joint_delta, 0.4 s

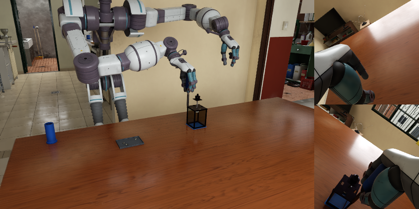R joints 81 0 -82 102 16 -98 82, 598 300 201, 15 5 -99, 98 10 15, 17, tips 21 38 153, 33 76 154, 9 74 155. L joints 90 111 -81 118 76 -44 27, 476 647 295, 0 0 -100, -98 -18 0, 19, tips 21 -31 153, 23 -85 155, 8 -54 93. Torso joints 502. Base. Camera 1620 -302 522, -87 36 -33, 39 92 0

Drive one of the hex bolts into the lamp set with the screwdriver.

R499500499498500501500485t504521494i497485494m500494498 L500500500499501500499499t500500500i500500500m500500499 B500500500
